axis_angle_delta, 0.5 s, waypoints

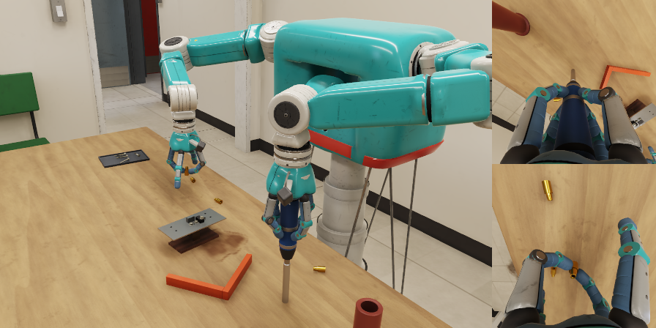R 375 -242 820, -1 0 -100, 72 -69 0, 9, tips 0 -12 111, 81 0 119, 0 11 110, -81 0 119. L 431 270 918, 0 -1 -100, 100 0 0, 23, tips 0 17 123, 19 0 122, 0 -19 122, -18 0 123. Base. Camera 860 783 1315, -51 -77 -38, -83 55 1

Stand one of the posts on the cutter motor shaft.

right position: 4.3 18.2 2.3; rotation: 0.37 -0.21 0.91 1.0; gripper: 0.0; thumb: 0.0 0.2 -0.1; index: 0.0 0.0 0.0; middle: 0.0 -0.4 -0.2; ring: 0.0 0.0 0.0
left position: -0.1 -0.1 -0.4; gripper: 0.9; thumb: 0.0 -3.0 -2.2; index: -4.0 0.1 -3.4; middle: -0.1 4.0 -3.4; ring: 4.1 0.1 -3.7
base: 0.0 0.0 0.0
